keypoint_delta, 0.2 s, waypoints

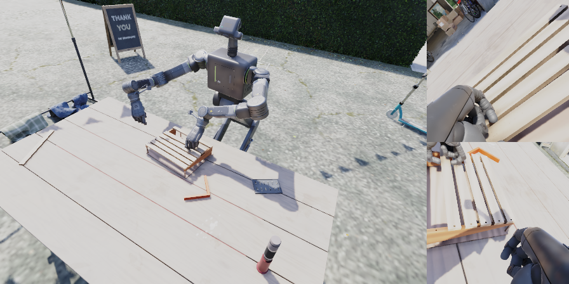R -379 820 1144, 19 96 20, 24 15 -96, 27, tips 16 18 107, 16 76 108, 6 44 74, -10 41 66, -21 39 59. L -78 876 974, 2 100 -4, 60 3 80, 15, tips 17 -25 107, 18 -66 108, 6 -44 71, -10 -40 62, -22 -39 56. Base. Camera 948, 3 65 76, 100 -5 0

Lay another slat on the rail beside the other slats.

R501499499498499506501501497t500499500i500500500m500500499r500500500l500500500 L504499496502500503498500496t500501500i500499500m500500499r500500500l500500500 B500500500
